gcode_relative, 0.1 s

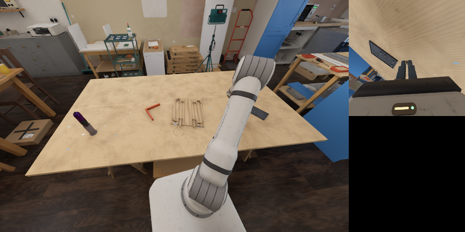R 495 -504 51, 7 -57 -82, 47 74 -48, 6. Base. Head -14 48. Camera 0 130 675, 65 -17 -74, -25 -97 0

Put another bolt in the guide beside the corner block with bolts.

G91 G1 X11.5 Y19.5 Z1.4 A-0.6 B3.7 C3.2 S0.1
